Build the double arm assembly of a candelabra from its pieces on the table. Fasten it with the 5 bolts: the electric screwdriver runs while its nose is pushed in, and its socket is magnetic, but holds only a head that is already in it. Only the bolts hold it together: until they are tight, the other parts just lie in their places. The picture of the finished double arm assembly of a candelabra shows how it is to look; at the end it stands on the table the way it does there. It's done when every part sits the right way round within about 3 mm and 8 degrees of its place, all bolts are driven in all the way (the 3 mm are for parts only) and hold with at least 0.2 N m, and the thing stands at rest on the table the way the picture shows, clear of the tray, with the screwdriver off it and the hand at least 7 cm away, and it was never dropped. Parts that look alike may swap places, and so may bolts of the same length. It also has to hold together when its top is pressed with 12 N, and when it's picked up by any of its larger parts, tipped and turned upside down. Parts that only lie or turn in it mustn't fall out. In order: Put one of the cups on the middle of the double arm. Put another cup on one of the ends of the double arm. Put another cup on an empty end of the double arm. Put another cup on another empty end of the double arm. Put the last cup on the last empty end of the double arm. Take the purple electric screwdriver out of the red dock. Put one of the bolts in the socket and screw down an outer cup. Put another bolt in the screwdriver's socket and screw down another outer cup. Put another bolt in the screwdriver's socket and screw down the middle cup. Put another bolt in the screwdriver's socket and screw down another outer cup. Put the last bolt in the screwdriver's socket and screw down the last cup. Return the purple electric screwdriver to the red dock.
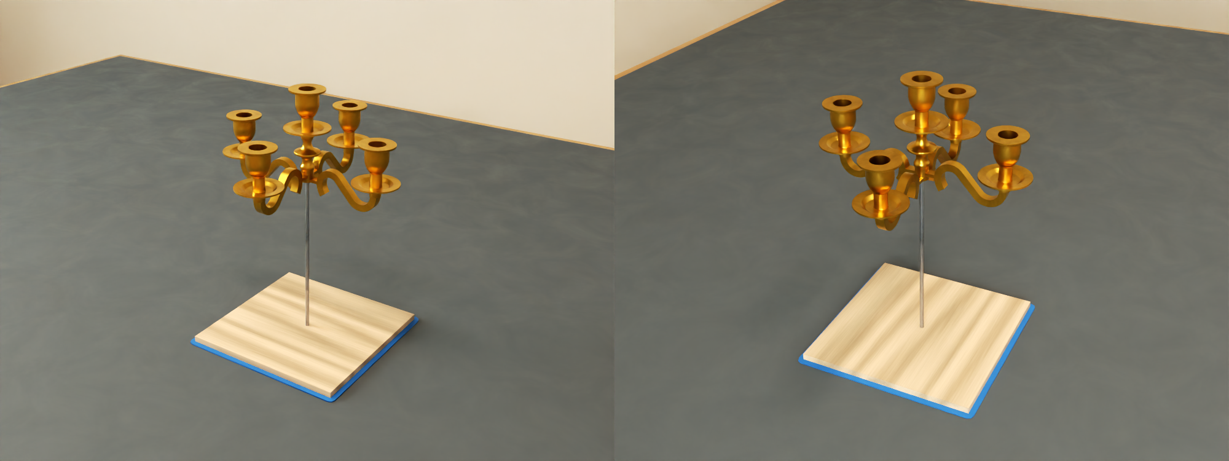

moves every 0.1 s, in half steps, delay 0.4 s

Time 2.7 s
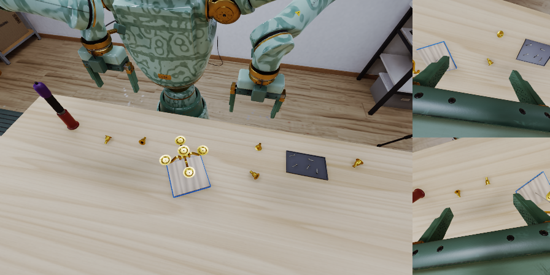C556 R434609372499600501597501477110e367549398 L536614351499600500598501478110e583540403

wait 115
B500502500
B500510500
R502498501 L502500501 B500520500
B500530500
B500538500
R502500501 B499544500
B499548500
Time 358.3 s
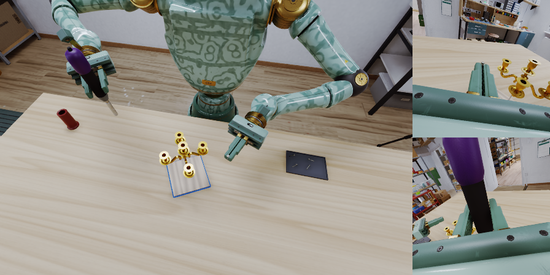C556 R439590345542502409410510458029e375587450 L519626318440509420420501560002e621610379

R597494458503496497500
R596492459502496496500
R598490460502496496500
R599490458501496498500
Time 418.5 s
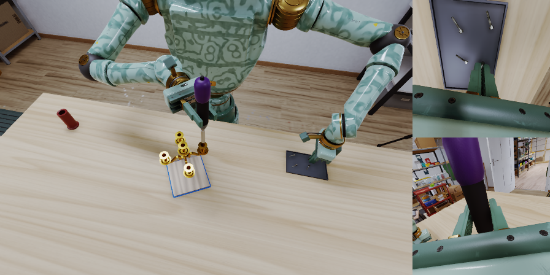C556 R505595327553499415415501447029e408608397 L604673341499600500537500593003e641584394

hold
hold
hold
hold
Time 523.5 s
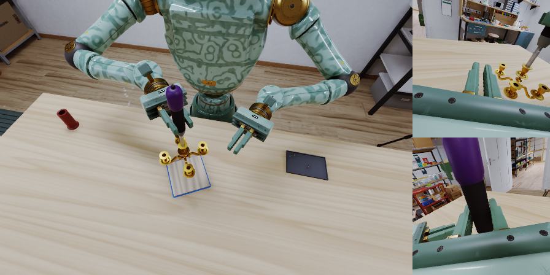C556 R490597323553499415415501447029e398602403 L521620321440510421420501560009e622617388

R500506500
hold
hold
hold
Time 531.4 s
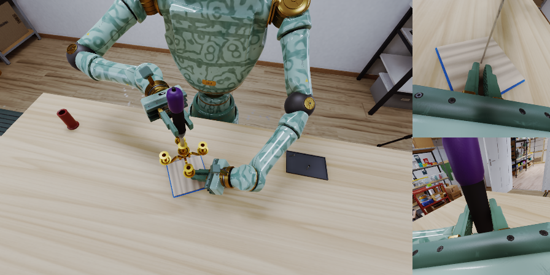C556 R490598323553499415415501447029e398604404 L490670326416547527531501595009e579621364

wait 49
R500506500
R500502500
R500500500
R498498499
R498494499
R500490500
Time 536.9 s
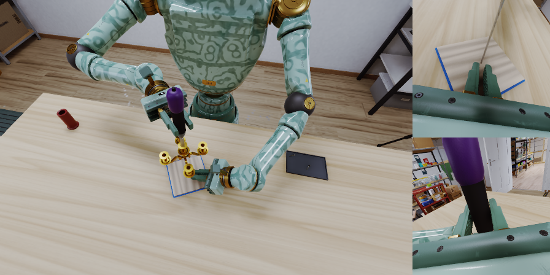C556 R490598323553499415415501447029e398604404 L490670326416547527531501595009e579621364

R500482500
R499476502
R500478500 L501510503
R500478500 L501506503
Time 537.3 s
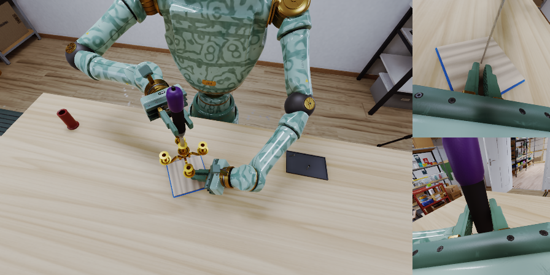C556 R490598323553499415415501447029e398603403 L490670325416547527532501595009e579621364

R500476500 L501500503
R502480501 L502492501
R502482501 L510484497
R499486502 L523482492
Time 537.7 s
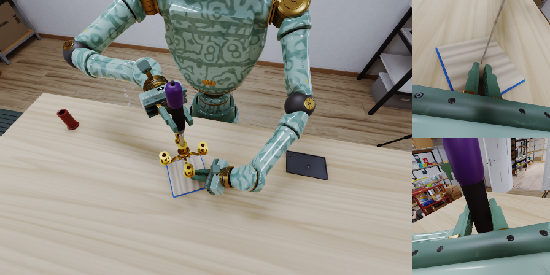C556 R490594323553500415415501447029e397600402 L490670325416548527531501595009e579621364

R497488501 L546482488507490494500
L570480488516476487500
R502496501 L584484489525458480500
L584488491533444477500
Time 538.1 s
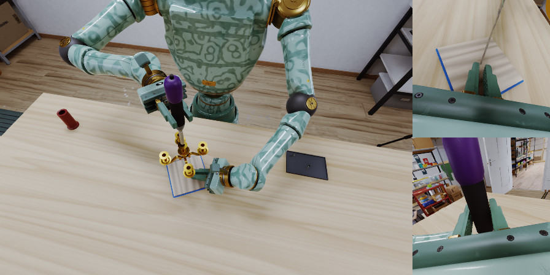C556 R491590322553500415415501447029e397597401 L491668325417549527531501595009e581620364

L578492495541434478500
L572494497544430481500
R499498502 L567498499545428486500
L567498499543426490500
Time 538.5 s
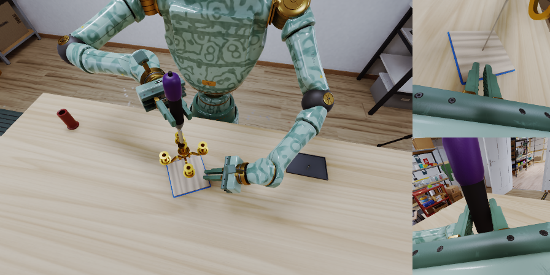C556 R490589322553500415415501447029e397596401 L504664322418554518514488598009e596617366

L565496499545424495500
L560496501546426499500
L558498500547424502500
L559502503549424503500
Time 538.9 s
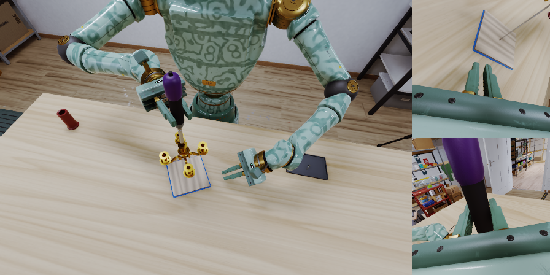C556 R490589322553500415415501447029e397596401 L520664321423563495463461584009e614612373

L559502503550424505500
L559500505550424505500
L559498505550424505500
L559500505549422507500
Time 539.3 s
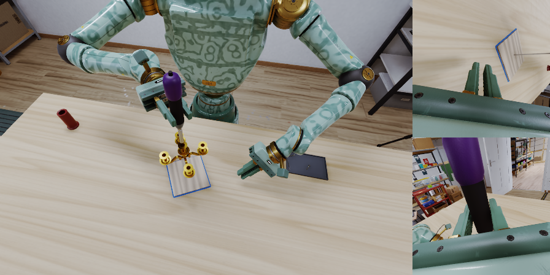C556 R490588322553500415415501447029e397596401 L535663321432570476427441535009e624607380

L561502505548424504500
L560502507548424504500e512480507
L560502507549424503500
L563500510548424500500
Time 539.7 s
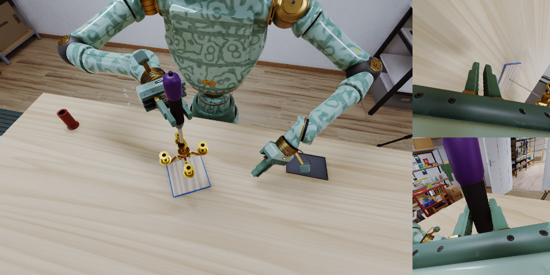C556 R490588322553500415415501447029e397596401 L549664322447579468431438462009e631603387

L564500513545424497500
L565498511543424494500
L567500510541426491500
L571502512538426487500
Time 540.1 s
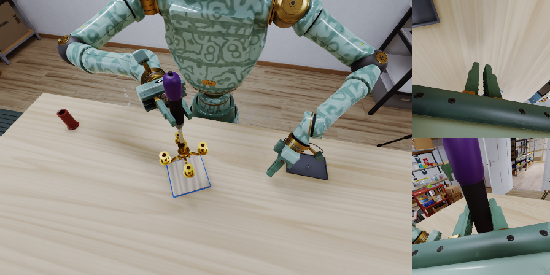C556 R490588322553500415415501447029e397596401 L561664324460587471464455418009e634599388

L580504515535426482500
L587504520532426479500
L582508521525436480500
L569512515516452483500
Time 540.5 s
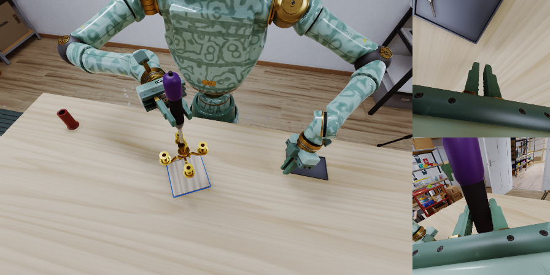C556 R490589322553500415415501447029e397596401 L574664327477596482515485402009e635597389

L546514510509472489500
L519514506504490495500
L503510503
hold
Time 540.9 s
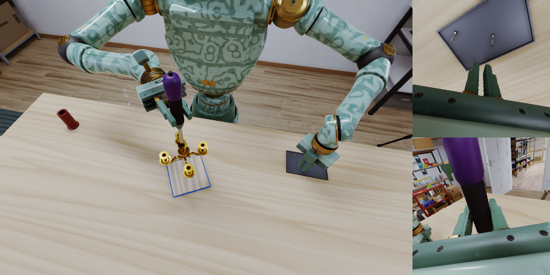C556 R490589322553500415415501447029e397596401 L591665331495600497562501422009e636595389

hold
hold
hold
hold
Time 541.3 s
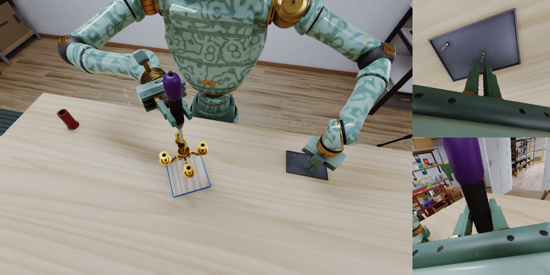C556 R490589322553500415415501447029e397596401 L597668332500600501572501430009e636595390

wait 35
L501500503500498500500
L503502503
L502504505
L504504506498498499500
L504506506
L505506504499498502500
L503508503
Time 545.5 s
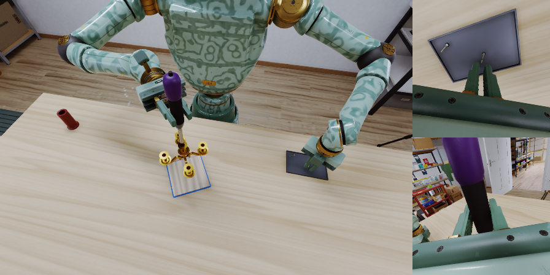C556 R490589322553500415415501447029e397596401 L597668333500600501572501431009e636595390

L503508503500498500500
L503508503
L501506503
L501506503
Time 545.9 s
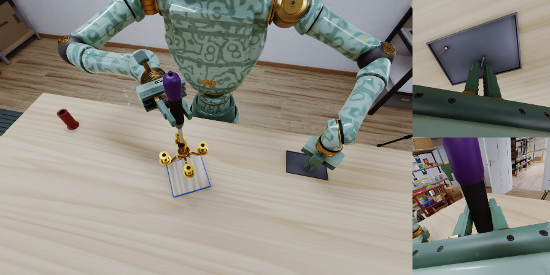C556 R490589322553500415415501447029e397596401 L598670333500600500573500432009e636595391

L501506503
hold
L499502502
hold
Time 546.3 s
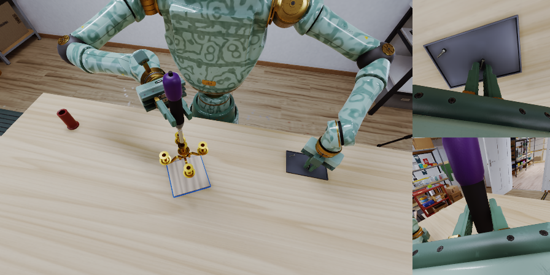C556 R490589322553500415415501447029e397596401 L598672334500600500574500432009e636595391

L499502502
hold
L500502500
L500498500
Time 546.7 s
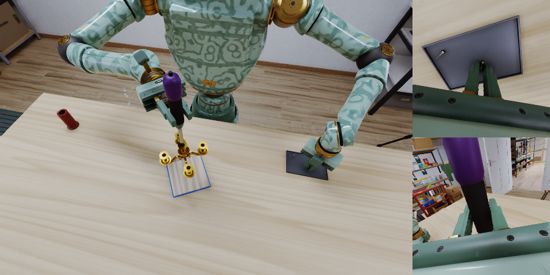C556 R490589322553500415415501447029e397596401 L599673334500600500574500432009e636596391

hold
hold
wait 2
L501500503500500500503
L501500503500500500503
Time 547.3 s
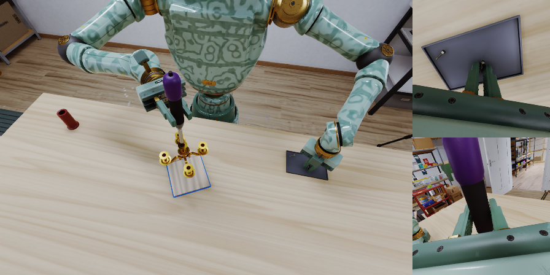C556 R490589322553500415415501447029e397596401 L599673334500600501574500432009e636596391

L499498502500500500503
L499498502500500500496
hold
hold
L500500500
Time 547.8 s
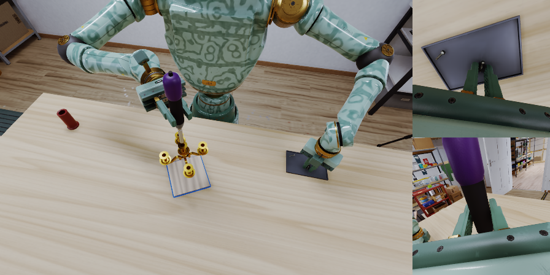C556 R490589322553500415415501447029e397596401 L599673334500600501574500432012e636596391

hold
L501498503
L504498506500500500503
L504498506500500500503
L503498503
hold
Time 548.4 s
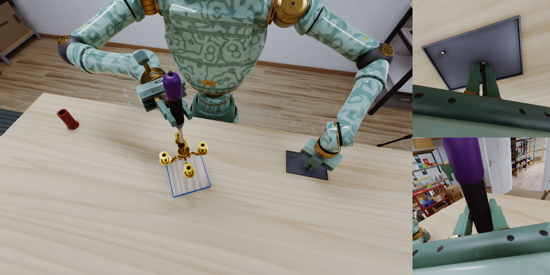C556 R490589322553500415415501447029e397596401 L599673334500600501574500432007e636596391

hold
L500498500500500500497
hold
L499498502500500500497
hold
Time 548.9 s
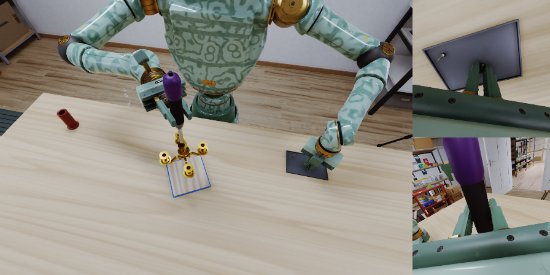C556 R490589322553500415415501447029e397596401 L599673335500600501574501432009e637595392

hold
hold
hold
hold
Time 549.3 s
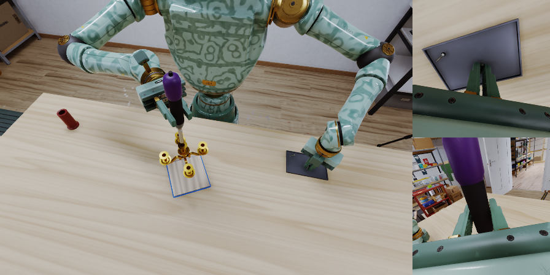C556 R490589322553500415415501447029e397596401 L599673335500600501574501432006e637595392

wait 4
L500500500498500499503
hold
L501496503500500500500
L501490503
L499484497
L492476493
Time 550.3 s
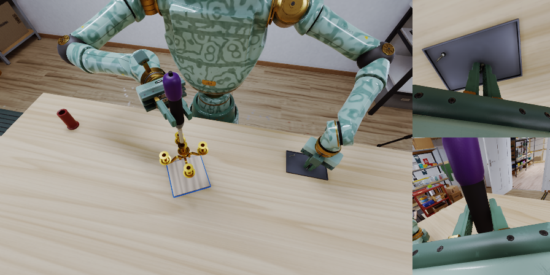C556 R490589322553500415415501447029e397596401 L599673335500600500574500432008e637595392

L489476491
L489482491
L492490493
hold
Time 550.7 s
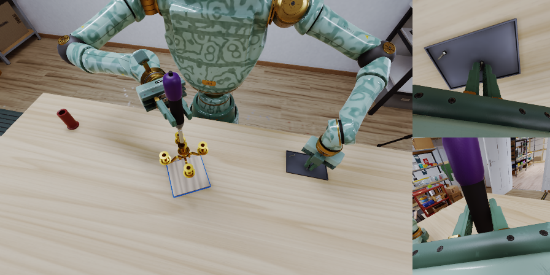C556 R490589322553500415415501447029e397596401 L599670334500600500574500432008e637594391

hold
hold
hold
hold
